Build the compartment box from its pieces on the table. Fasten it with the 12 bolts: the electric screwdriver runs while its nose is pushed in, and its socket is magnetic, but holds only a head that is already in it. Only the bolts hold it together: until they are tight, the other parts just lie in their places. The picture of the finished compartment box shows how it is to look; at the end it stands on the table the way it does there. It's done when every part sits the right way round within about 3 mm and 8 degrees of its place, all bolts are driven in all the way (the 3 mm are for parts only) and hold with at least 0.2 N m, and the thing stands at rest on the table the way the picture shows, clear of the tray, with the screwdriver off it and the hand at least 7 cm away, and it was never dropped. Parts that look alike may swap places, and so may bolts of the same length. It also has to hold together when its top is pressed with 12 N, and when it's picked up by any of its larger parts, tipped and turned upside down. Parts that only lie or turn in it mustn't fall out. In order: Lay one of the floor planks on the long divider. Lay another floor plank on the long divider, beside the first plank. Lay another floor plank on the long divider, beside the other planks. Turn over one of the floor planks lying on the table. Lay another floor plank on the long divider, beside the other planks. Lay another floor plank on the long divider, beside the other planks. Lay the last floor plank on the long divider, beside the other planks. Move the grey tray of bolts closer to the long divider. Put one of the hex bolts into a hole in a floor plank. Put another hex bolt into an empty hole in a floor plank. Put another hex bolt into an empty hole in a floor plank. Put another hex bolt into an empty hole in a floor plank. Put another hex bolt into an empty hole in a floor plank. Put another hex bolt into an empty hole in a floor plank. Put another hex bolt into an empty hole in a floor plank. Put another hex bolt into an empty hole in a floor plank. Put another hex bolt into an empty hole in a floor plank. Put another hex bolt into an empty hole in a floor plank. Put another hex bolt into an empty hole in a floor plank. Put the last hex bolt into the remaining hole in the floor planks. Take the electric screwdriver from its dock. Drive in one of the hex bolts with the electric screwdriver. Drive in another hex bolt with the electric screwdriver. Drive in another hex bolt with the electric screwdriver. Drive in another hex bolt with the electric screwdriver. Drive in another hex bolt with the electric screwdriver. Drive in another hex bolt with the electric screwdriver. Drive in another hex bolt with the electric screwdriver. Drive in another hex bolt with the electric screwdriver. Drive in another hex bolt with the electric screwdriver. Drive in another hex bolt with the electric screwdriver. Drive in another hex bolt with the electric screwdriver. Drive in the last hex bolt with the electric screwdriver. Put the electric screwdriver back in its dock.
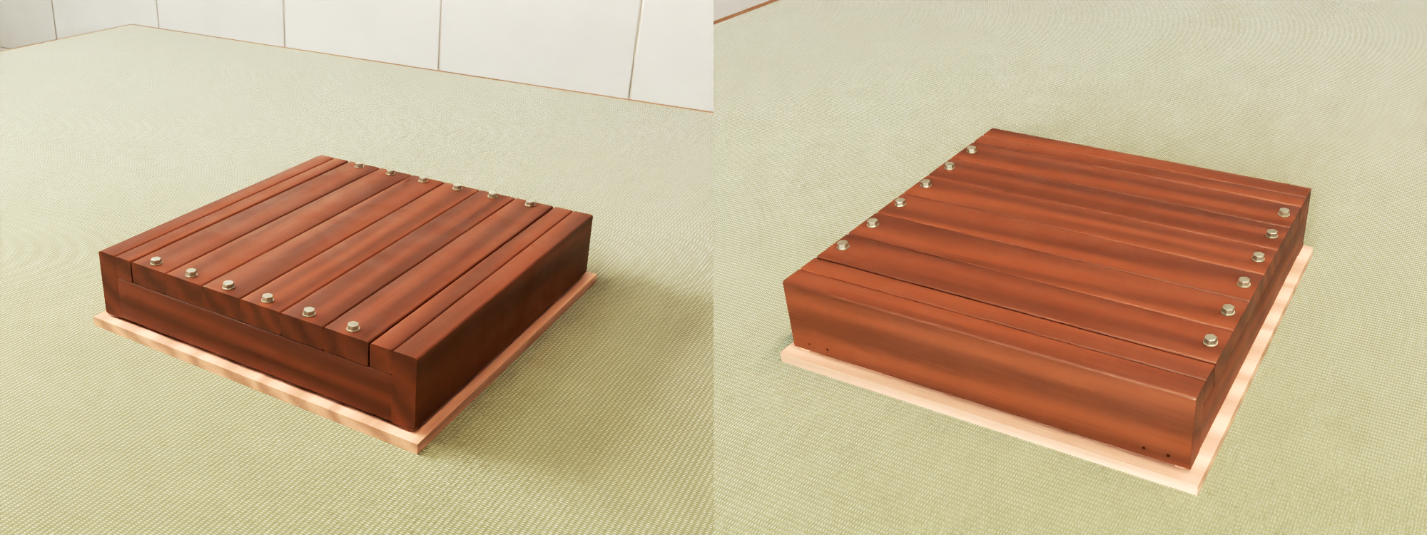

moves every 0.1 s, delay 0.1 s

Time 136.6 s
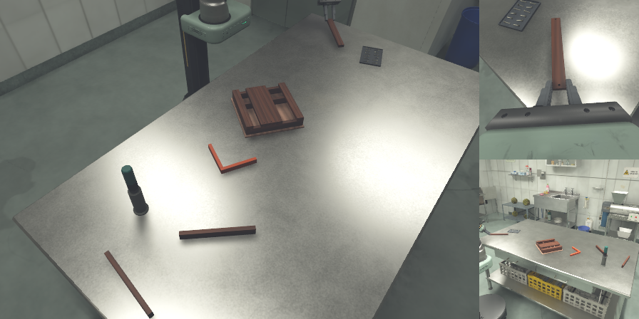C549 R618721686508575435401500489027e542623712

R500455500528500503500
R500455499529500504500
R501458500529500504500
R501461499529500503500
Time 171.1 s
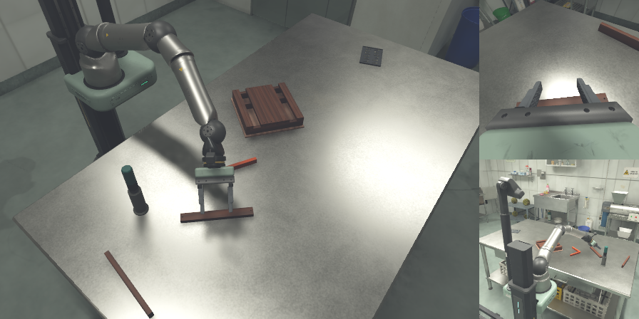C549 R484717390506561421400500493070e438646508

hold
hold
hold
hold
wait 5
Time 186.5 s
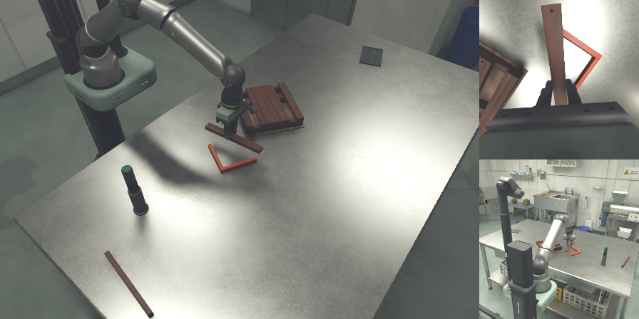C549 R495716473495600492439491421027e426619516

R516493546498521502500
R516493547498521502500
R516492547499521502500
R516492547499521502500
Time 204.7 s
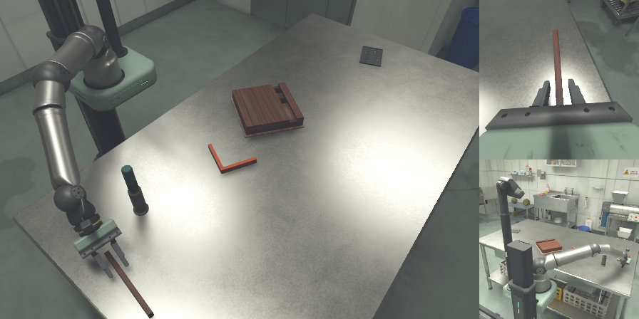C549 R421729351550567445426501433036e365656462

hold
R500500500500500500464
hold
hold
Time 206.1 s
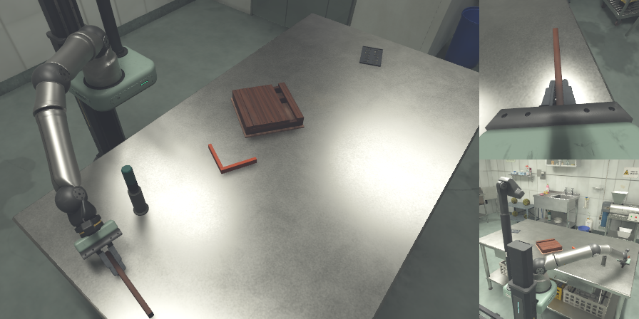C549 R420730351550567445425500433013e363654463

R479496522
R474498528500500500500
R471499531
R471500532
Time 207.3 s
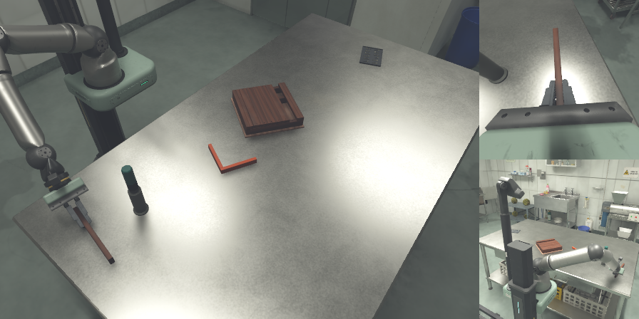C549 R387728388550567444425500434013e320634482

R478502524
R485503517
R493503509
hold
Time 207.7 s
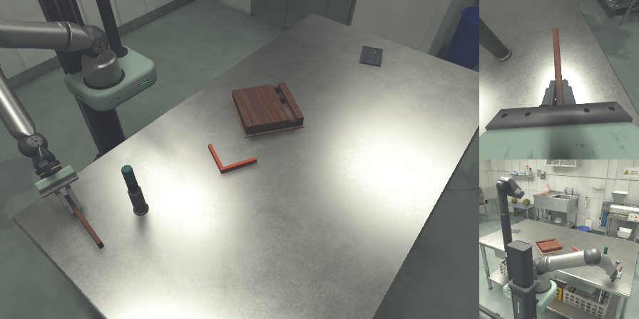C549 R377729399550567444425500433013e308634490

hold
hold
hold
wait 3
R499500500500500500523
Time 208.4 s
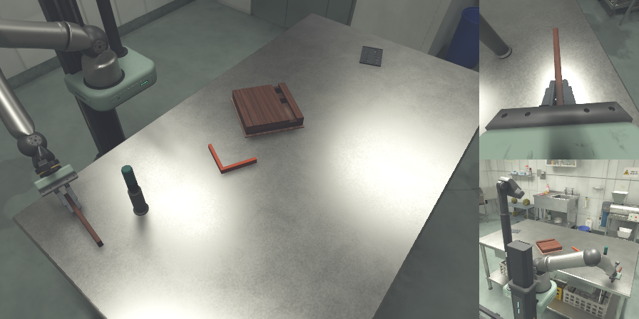C549 R377729399550567445425500433013e308634490

hold
hold
hold
R501499500
R502492501
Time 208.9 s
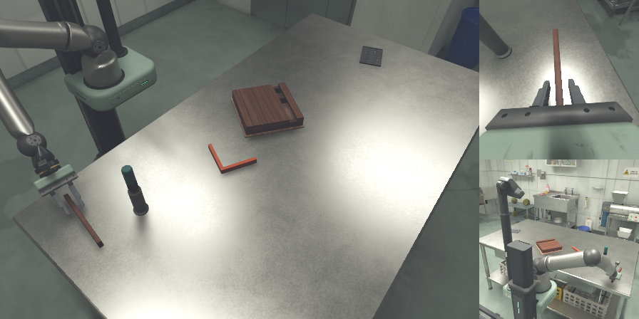C549 R377729399550567445425500433036e308633490

R505484503501500501510
R515486509505500504500
R527492516508500507500
R528496516508500508500
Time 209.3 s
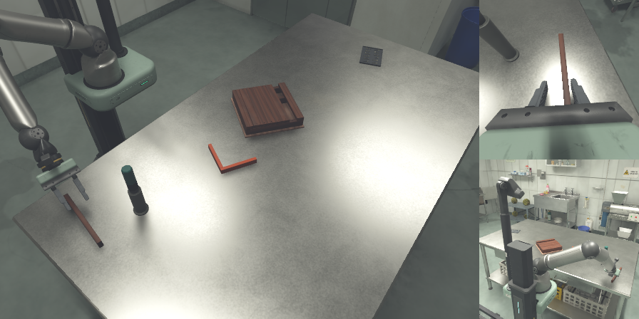C549 R383724403546573449425501433046e321621491

R520498513507500506500
R511500508504500503500
R504500503
hold
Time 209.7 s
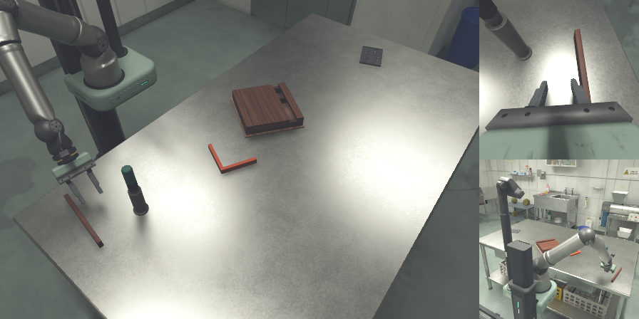C549 R389724407542578454425501433046e333615491

hold
hold
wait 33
R498502496504500504500
R494502490510500509500
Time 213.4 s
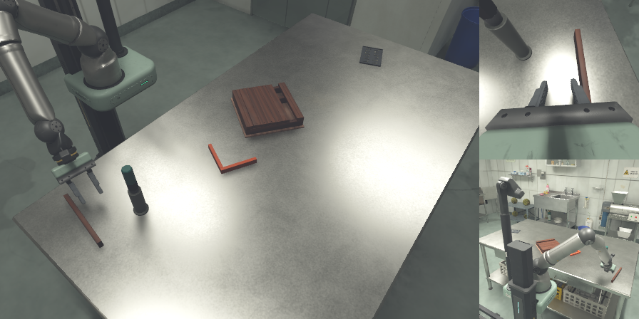C549 R388724406540580456425500433046e336614490

R491501483516500514500
R486499479520500517500
R485499477521500520500
R484499478522500521500
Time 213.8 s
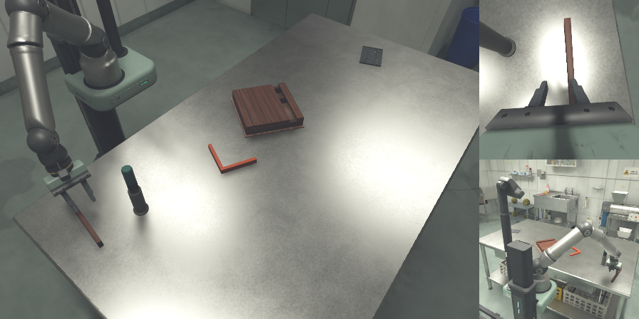C549 R384725399523595477426502433046e356614485

R487503483518501517500
R491509489511501511500
R494510494506500506500
R495509495502500503500
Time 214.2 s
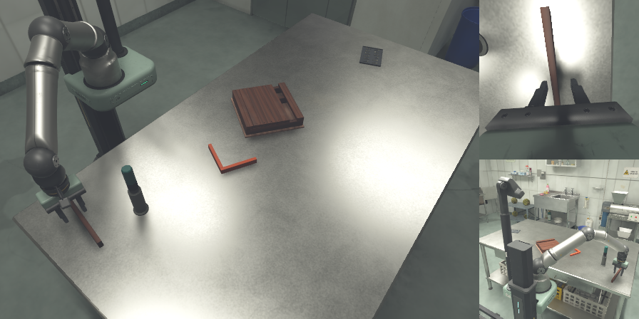C549 R379727393502600499425501434046e370627475

R494506495
R493502494
R495495496
R500487501
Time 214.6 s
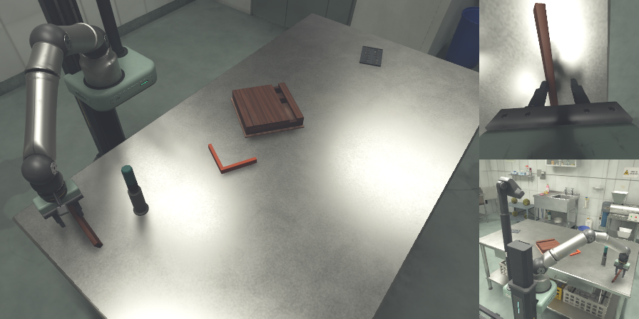C549 R376728390500600500425500434046e370631472

R507484511
R513489522
R515495526
R513498523e502483513
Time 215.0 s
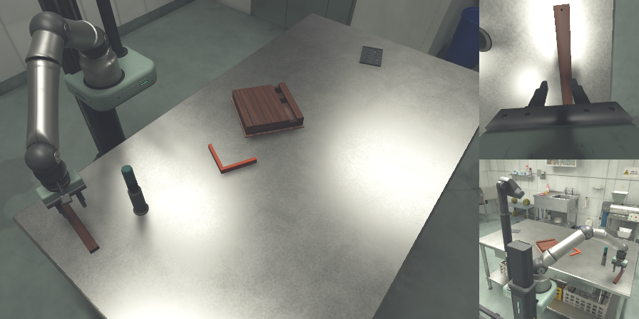C549 R380723397500600500425500434046e371625477

R508500515
hold
R501500501
hold
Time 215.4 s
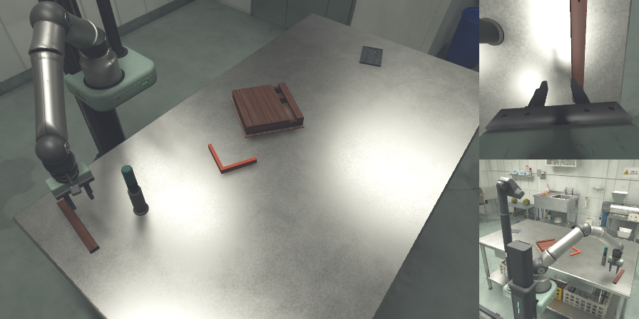C549 R383723402500600500425500434046e372620481

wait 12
R499501497
R495503490
R491505482500500500494
R489507477
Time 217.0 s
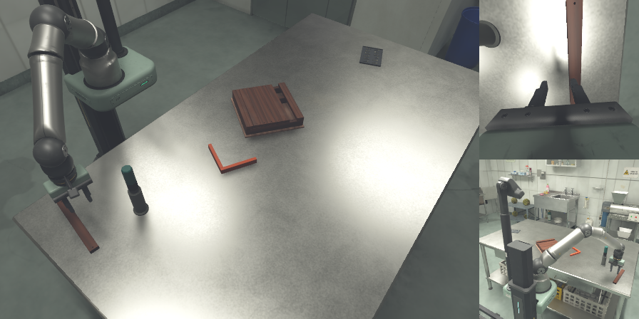C549 R382724399500600500425500434046e371622479

R490509477
R493511484
R496513492
R498513498
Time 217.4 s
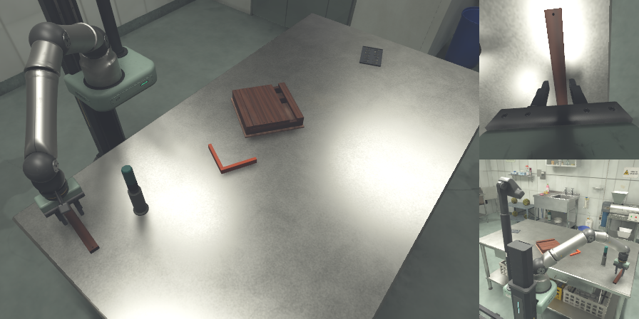C549 R378728391500600500425500434040e370631473

R499512500
R500507500
hold
hold
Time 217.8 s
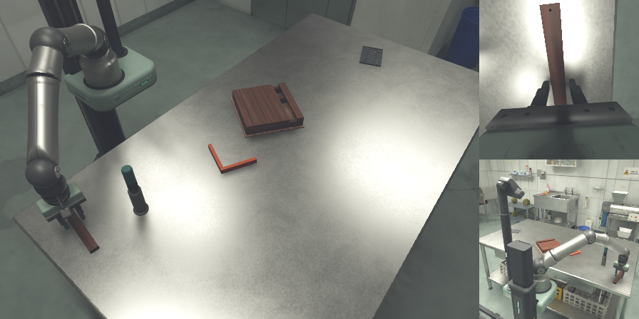C549 R377732390500600500425500434040e370633471

R500499500500500500460
hold
R500500500
hold
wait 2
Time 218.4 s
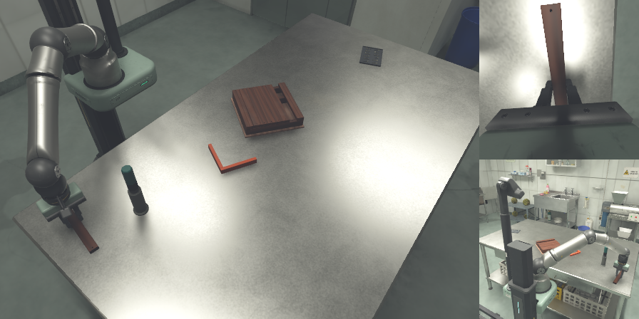C549 R377732391500600500425500434027e370633472

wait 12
R500498500
R500487500
R500475501
R502465506
R504461513501501500500
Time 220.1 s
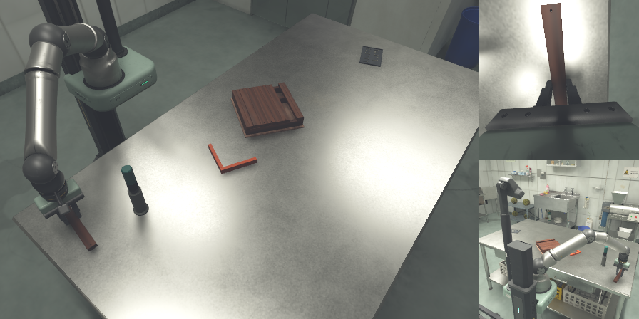C549 R377726391500600500425500434027e369630473

R508469527501502499500
R512482540501503499500
R515492547501504499500
R516497549502504499500
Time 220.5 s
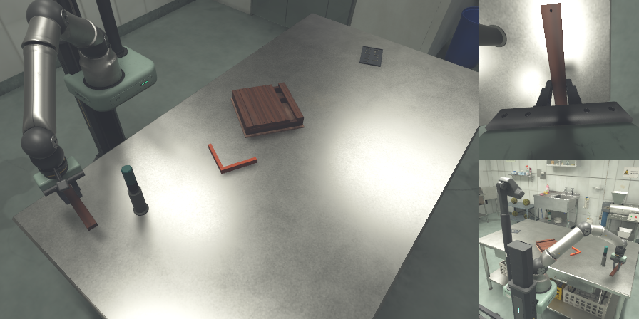C549 R382713405501600500423501437027e371613487

R515499551502504499500
R515498551501504499500
R516498550501504499500
R518499548502504498500
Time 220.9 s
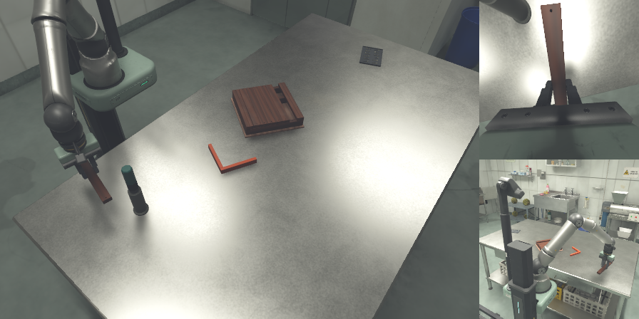C549 R389712427503600501419503442027e373601501

R524500544502505498500
R531499540502505499500
R539499530502505499500
R545498519501505498500
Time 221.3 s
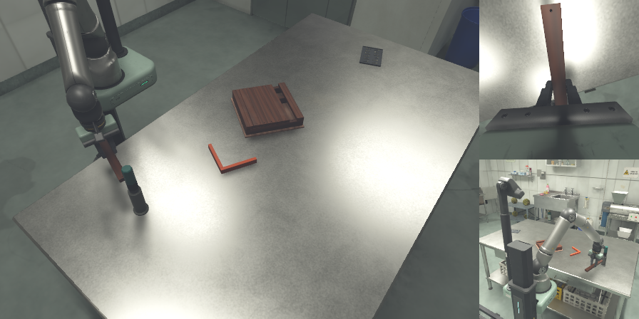C549 R398712444505600503415506447027e375596509

R550499506501505498500
R552499496501505498500
R551500488501505498500
R549499485501504498500
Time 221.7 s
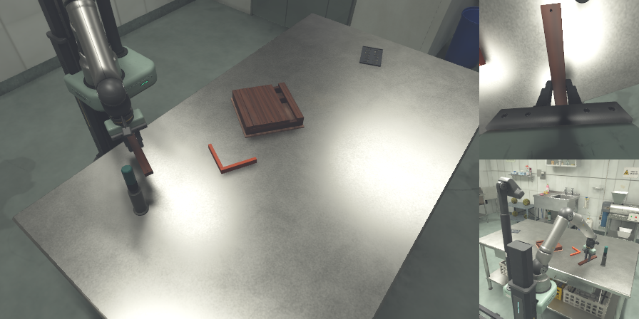C549 R423712447508600504411509455027e386600508

R550499486500504498500
R551499490500504498500
R551498497500504499500
R551498504500504499500
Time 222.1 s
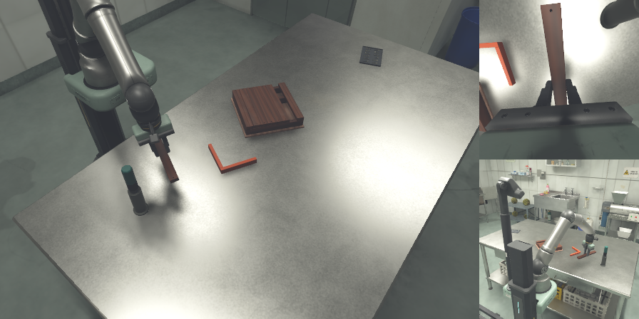C549 R442711442510599505409511460027e393605503

R549498513500504498500
R546499520501504498500
R545499525501504498500
R545499527500504498500
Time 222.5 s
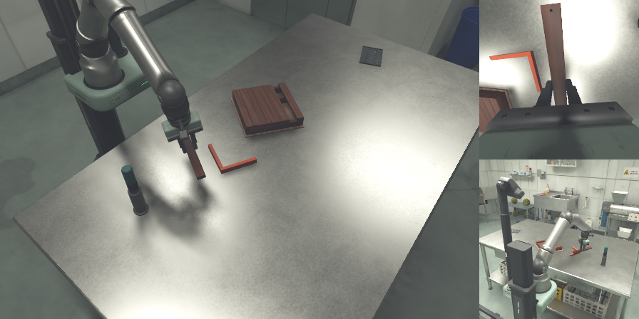C549 R464711447512599505407513466027e404610504

R543498528500504498500
R542498528500504498500
R542499528500504498500
R540499526501504499500
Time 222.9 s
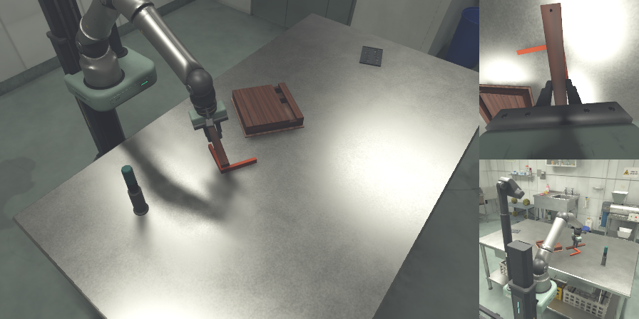C549 R483710459515599504405515472027e412612509

R531500521501503499500
R522500515500502499500
R511499507
R504500502
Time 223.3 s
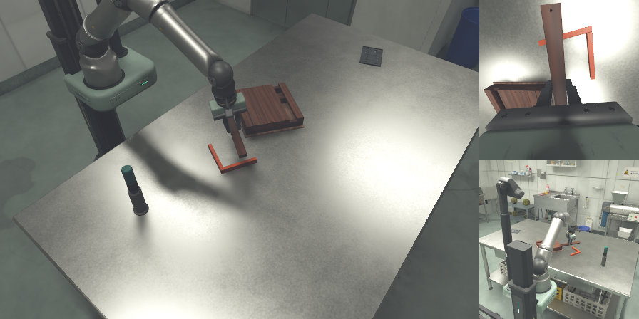C549 R498710469516599504404517477027e420616514

hold
hold
hold
B500503500
B500511500
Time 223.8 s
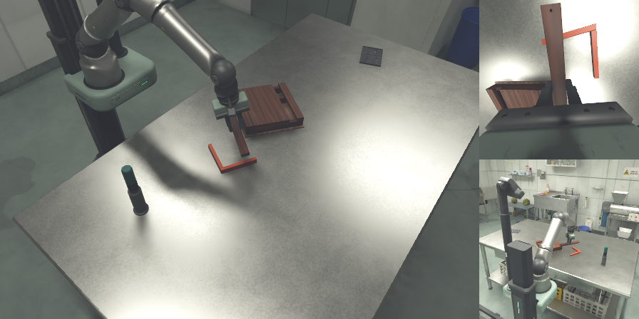C549 R498710469517599504404517477027e420616513

B500523500
B500535500
B500545500
B500553500
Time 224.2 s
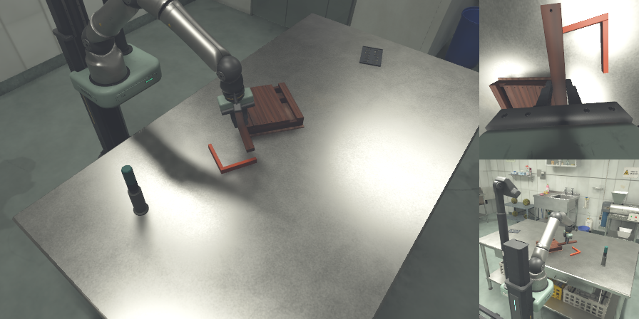C549 R506710478517599504404517477027e429616524

B499559500
B499563500
B500564500
B500562500
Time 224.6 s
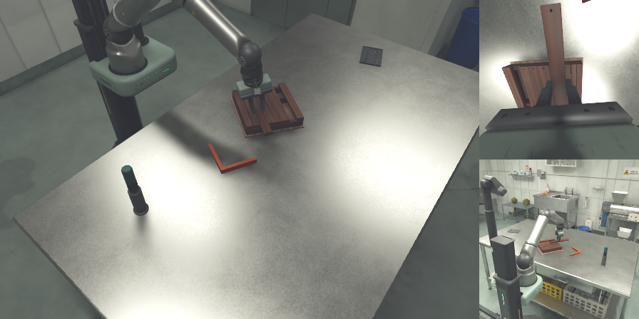C549 R520710496517599504404517477027e442616540

B500558500
B499552500
B499545500
B500535500
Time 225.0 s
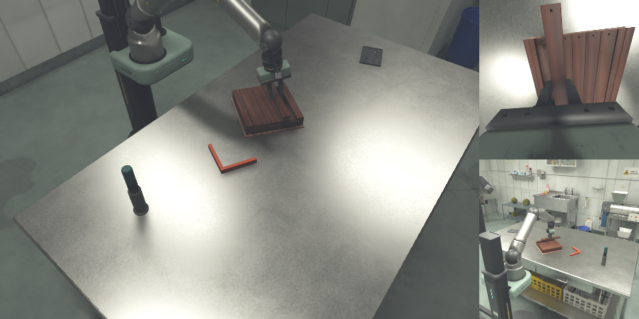C549 R538710518516599504404517477027e462616564

B500524500
B500512500
hold
hold
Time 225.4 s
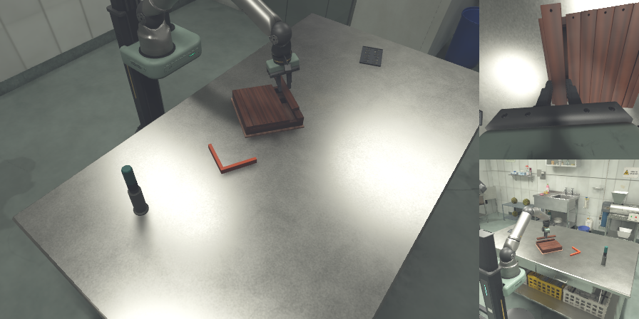C549 R545710525516599504404517477027e466616569

hold
hold
hold
hold
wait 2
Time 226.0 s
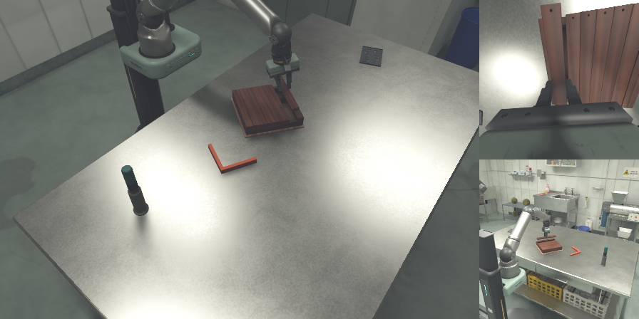C549 R544710524517599504404517477027e466616569

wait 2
R500501500
R500506500
R500512500
R500514499
R500512499
